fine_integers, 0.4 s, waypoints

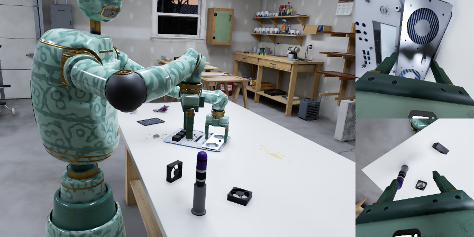R 413 -271 251, 0 0 -100, 1 100 0, 90. L 614 267 26, 0 0 -100, 90 -44 0, 88. Base. Camera 321 -1182 557, 6 96 -28, 100 -5 4
41269,-27092,25119,-83,-31373,-74,8976,61410,26685,2583,-26625,-16660,-8,8835,0,0,0

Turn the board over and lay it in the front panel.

41261,-27085,25126,-83,-31375,-72,8976,61122,26743,8306,-26645,-16671,-84,8835,0,-3,-3
